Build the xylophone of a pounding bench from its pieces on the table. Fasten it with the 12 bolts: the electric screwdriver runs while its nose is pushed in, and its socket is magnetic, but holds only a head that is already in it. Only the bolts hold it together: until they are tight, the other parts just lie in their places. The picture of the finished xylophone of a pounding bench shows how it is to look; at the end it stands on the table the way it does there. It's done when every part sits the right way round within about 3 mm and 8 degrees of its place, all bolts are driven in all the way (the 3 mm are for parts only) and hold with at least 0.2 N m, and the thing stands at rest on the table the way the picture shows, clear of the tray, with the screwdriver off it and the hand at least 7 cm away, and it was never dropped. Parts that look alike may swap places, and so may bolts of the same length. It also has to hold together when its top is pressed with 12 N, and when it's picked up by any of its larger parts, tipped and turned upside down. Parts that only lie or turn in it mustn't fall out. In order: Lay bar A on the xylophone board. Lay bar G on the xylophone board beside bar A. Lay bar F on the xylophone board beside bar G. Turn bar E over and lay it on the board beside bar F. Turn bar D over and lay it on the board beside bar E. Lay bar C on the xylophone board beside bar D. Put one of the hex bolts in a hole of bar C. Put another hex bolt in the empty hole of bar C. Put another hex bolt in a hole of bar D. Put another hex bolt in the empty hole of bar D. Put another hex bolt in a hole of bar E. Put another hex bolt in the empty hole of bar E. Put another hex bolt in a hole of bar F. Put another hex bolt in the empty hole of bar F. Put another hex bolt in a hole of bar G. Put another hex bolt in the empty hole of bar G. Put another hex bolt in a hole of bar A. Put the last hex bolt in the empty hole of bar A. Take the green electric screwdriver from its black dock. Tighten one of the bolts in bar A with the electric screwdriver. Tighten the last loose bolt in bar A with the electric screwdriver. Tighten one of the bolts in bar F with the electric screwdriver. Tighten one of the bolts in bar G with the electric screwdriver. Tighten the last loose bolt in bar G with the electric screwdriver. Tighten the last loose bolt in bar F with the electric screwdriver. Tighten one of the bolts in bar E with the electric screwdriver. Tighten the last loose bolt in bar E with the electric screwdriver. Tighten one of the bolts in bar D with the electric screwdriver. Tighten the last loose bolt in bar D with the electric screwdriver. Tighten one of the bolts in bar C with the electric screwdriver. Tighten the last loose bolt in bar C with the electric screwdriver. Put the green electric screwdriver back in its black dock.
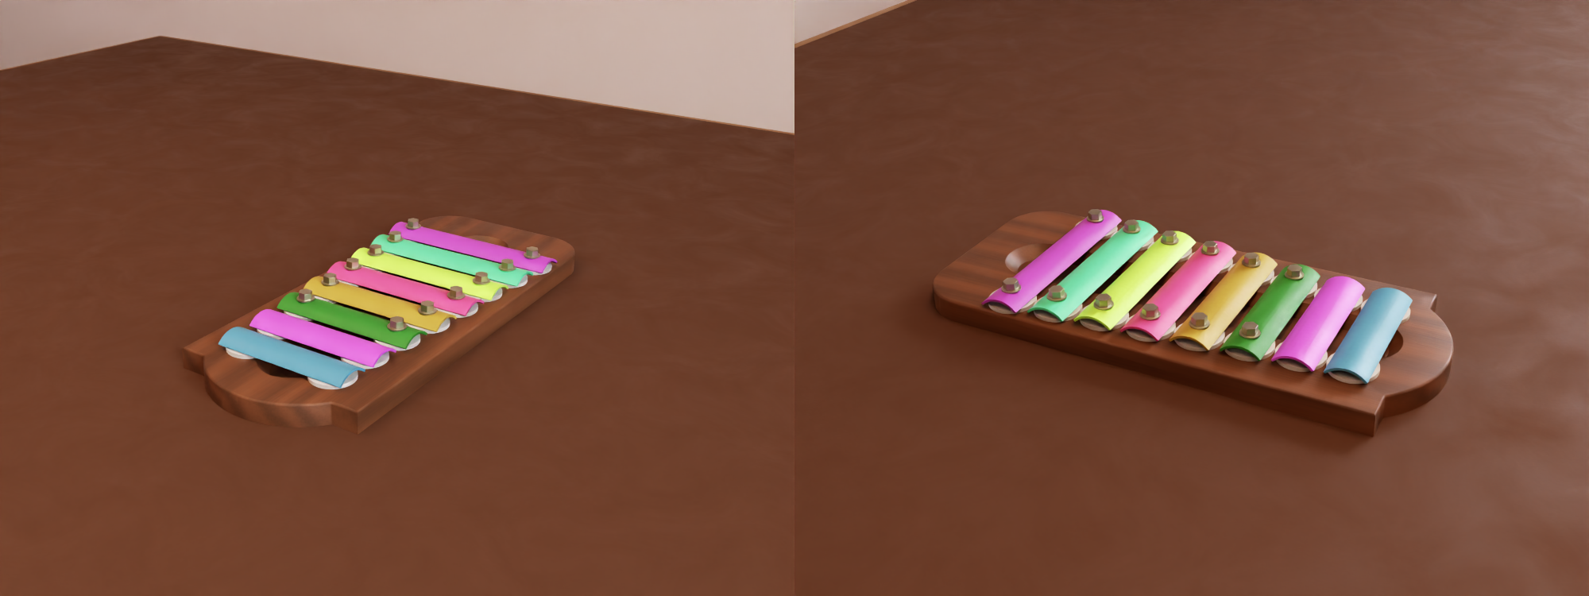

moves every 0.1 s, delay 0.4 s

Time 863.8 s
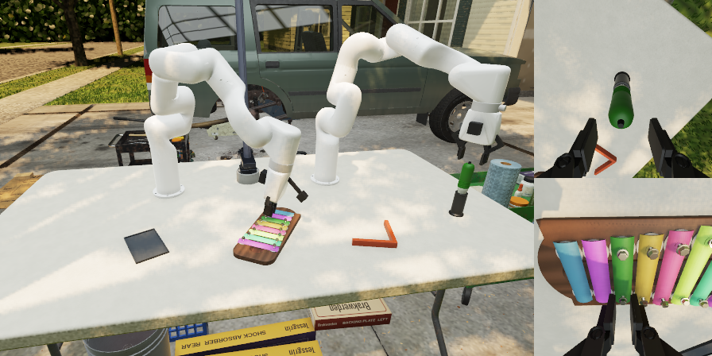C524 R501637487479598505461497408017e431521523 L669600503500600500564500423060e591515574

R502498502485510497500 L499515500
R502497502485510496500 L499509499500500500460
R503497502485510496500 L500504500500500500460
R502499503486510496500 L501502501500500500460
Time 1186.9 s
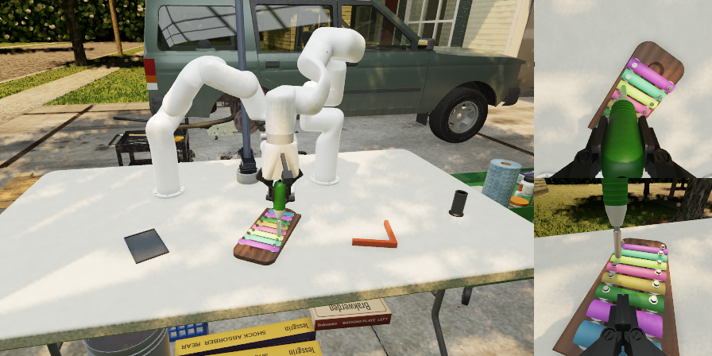C524 R509641493489534407401500512000e454533550 L508610461501600499402501482035e556514551

hold
hold
hold
hold
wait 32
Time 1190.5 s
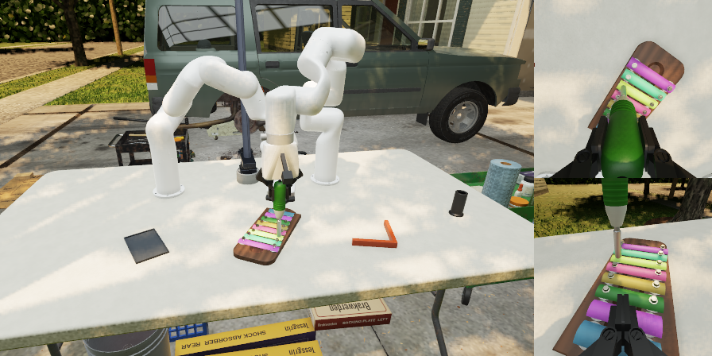C524 R509641493489534407401500512000e454533550 L508610461501600499402501483035e556514551

hold
hold
hold
hold
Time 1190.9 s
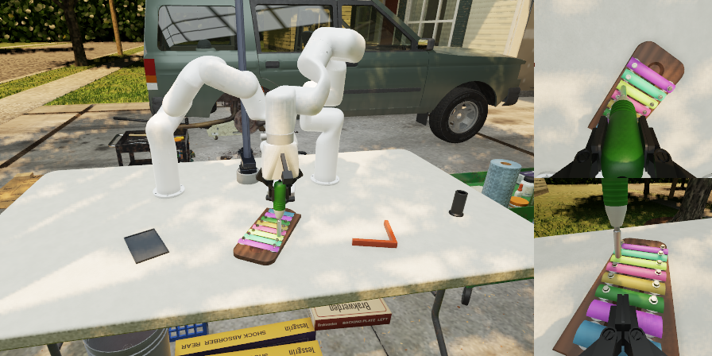C524 R509641493489534407401500512000e454533550 L508610461501600499402501483035e556514551

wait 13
L501502502
R499506501 L501498502
L501495502
R499506502 L501492502
L500487500
R500506501 L499485497
L497491489
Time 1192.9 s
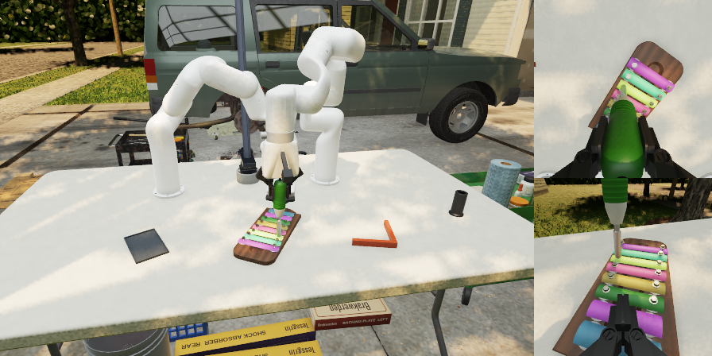C524 R509641493489534406401500512000e454533550 L508609461501600499402501483035e556514552

L495497482
L496500483
L496498489
L498498495
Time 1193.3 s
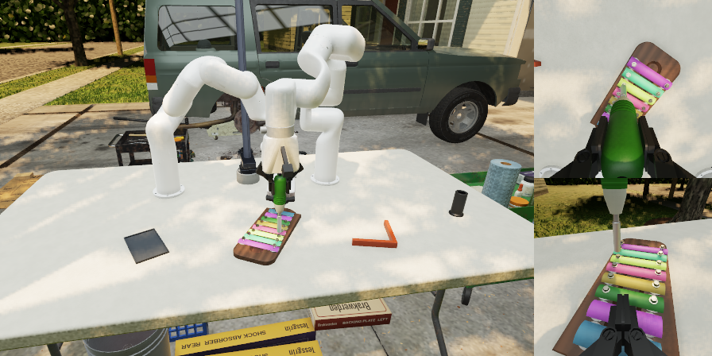C524 R509641493488533406401500512000e455533550 L508605460501600500401501483035e556514552

L499499498
hold
hold
hold
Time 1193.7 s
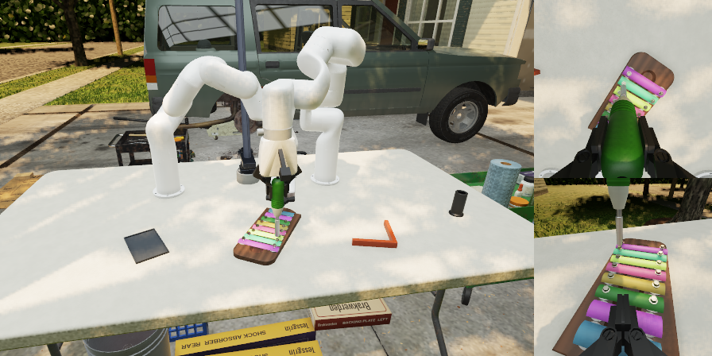C524 R509641493488533406401500512000e455533550 L506605454501600500402501483035e555516546

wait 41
L500501499
L500503499
L501505499
L501503499
L501502499
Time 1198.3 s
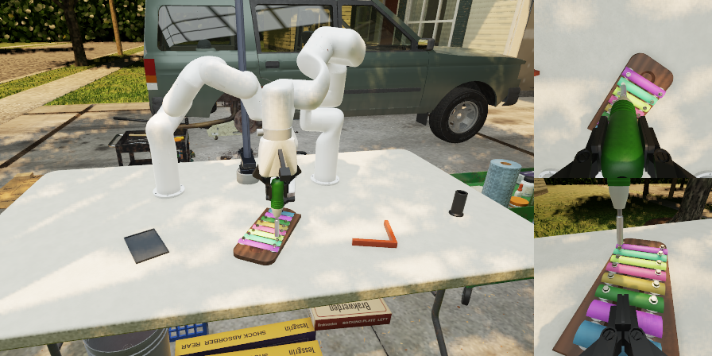C524 R509641493488533406401500512000e455533550 L506605454501600500402501483035e555516546

L501502500
L501502501
L501503501
L500504501
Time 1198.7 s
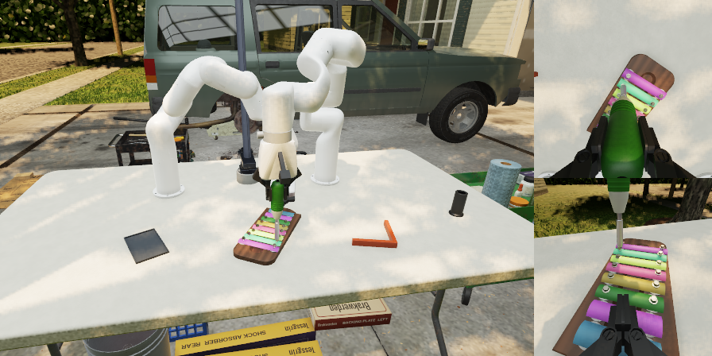C524 R509641493488533406401500512000e455533550 L506607453501600500401501483035e555517545

hold
L500505501
hold
hold
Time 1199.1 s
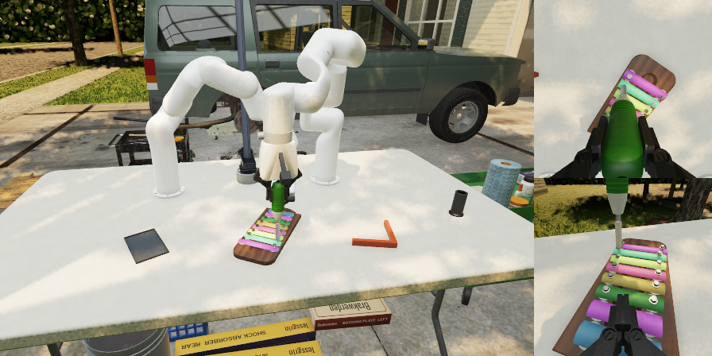C524 R509641493488533406401500512000e455533550 L507607453502600499402502483035e555517545

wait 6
L500505501
L500506502
L500507502
hold
hold
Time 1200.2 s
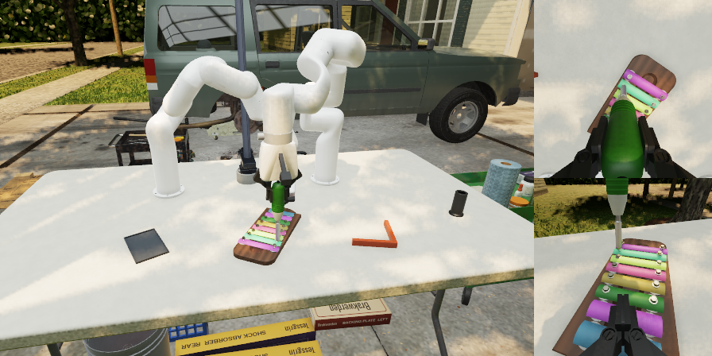C524 R509641493488533406401500512000e455533550 L507607453502600499402502483035e555517545

L501507502
hold
hold
hold
hold
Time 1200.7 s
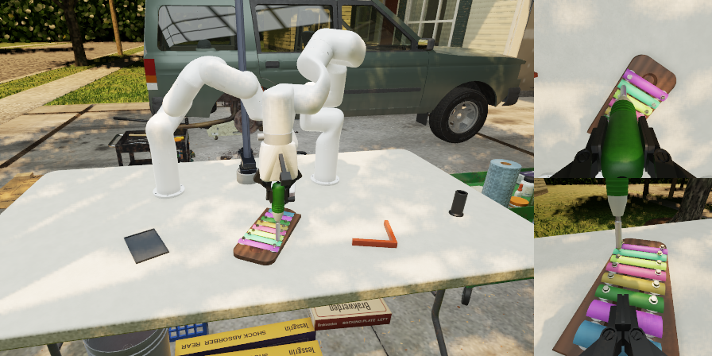C524 R509641493488533406401500512000e455533550 L507608454502600499402502483035e555517545

hold
hold
Le496500501
hold
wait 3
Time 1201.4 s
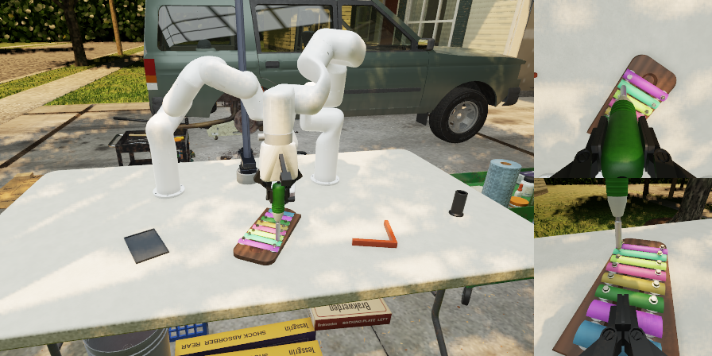C524 R509641493488533406401500512000e455533550 L507608454502600499402501483035e555517545

hold
hold
hold
hold
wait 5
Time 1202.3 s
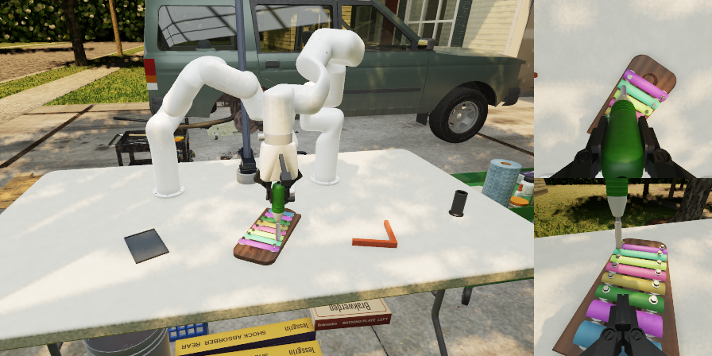C524 R509641493488533406401500512000e455533550 L507608454502600499401501483035e554517546

L501506502
hold
hold
L502505501500500499500
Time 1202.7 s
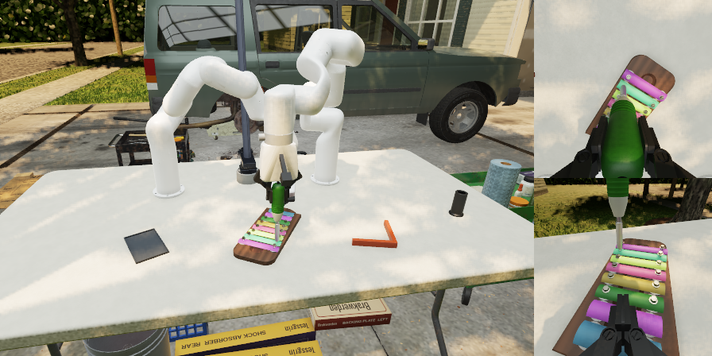C524 R509641493488533406401500512000e455533550 L507608454500600499402500483035e554517546

hold
hold
hold
hold
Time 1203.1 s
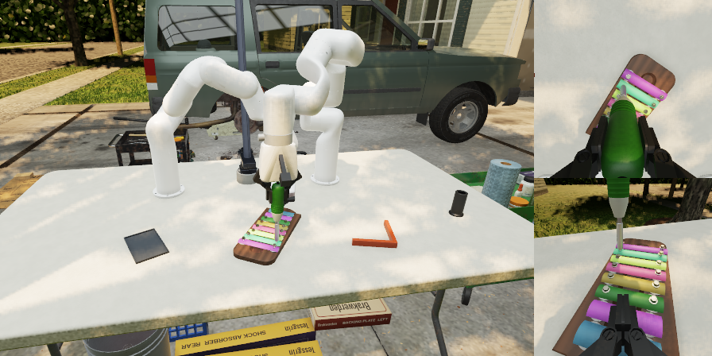C524 R509641493488533406401500512000e455533550 L506608454500600499401500483035e554517546

hold
hold
hold
hold
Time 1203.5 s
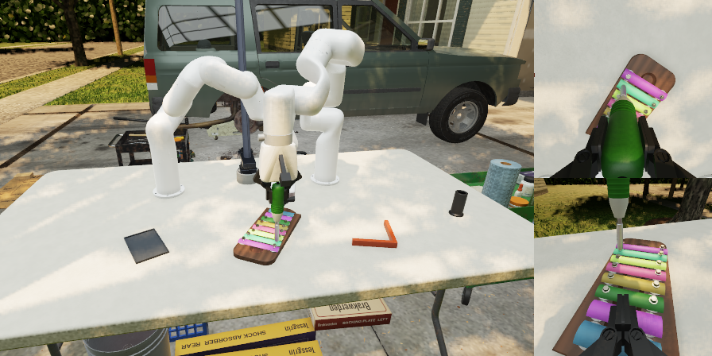C524 R509641493488533406401500512000e455533550 L506608454500600499401500483035e554517546

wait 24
L502501501
L502497502
L503493501
L504488499
L509487496
L514495492
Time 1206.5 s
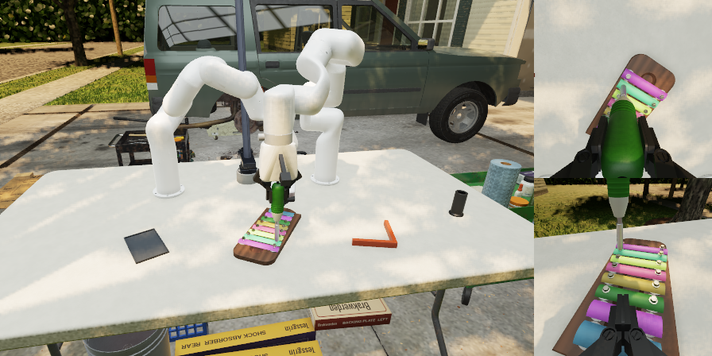C524 R509641493488533406401500512000e455533550 L506608454500600499401500483035e554516546

L513503493
L508508496
L502509499
L501509500
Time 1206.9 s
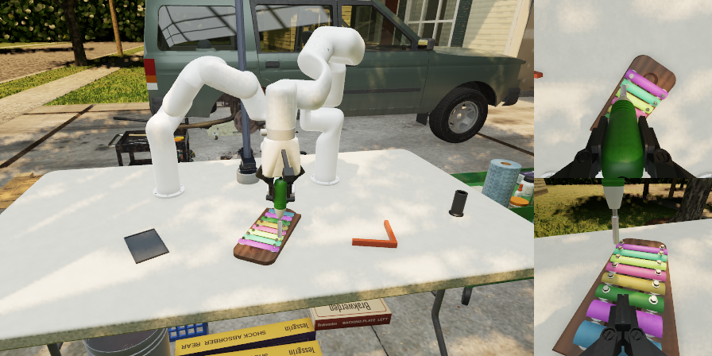C524 R509641493488533406401500512000e455533550 L509605453501600499401501483035e554516547

L500505499
hold
hold
hold
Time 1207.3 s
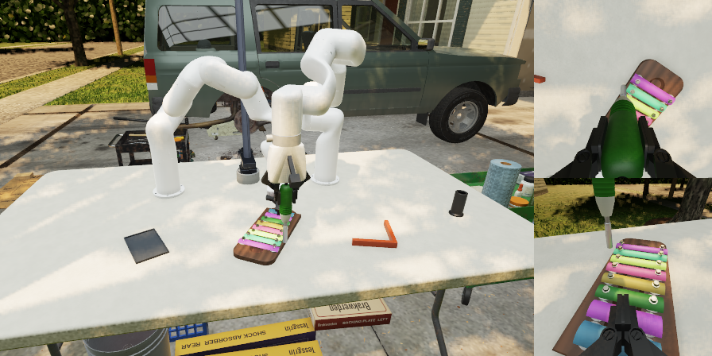C524 R509641493488533406401500512000e455533550 L512609452501600499401501483035e555517546

L500499500
hold
hold
hold
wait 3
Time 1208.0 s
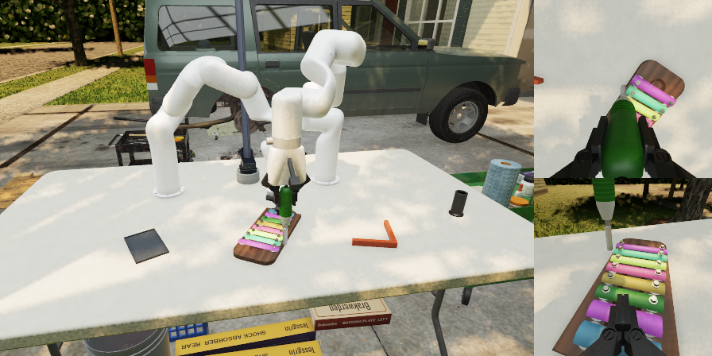C524 R509641493488533406401500512000e455533550 L512610451501600499401501483035e555517545

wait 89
L500497500
L501494500
L500490500
L499487501
L494489503
L487493504
L486498505
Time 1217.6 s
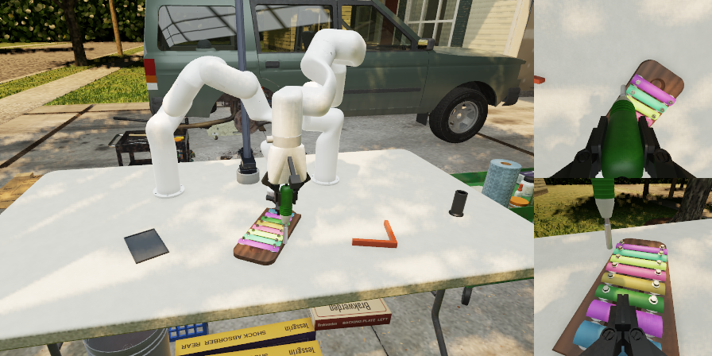C524 R509641493488533406401500512000e455533550 L512608451501600499401501483035e555517545

L490499503
L495499501
hold
L499499500
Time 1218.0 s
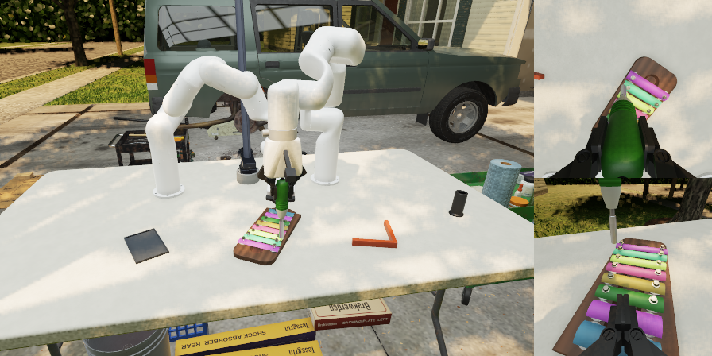C524 R509641493488533406401500512000e455533550 L509605453501600499401501483035e555516547

hold
hold
hold
hold
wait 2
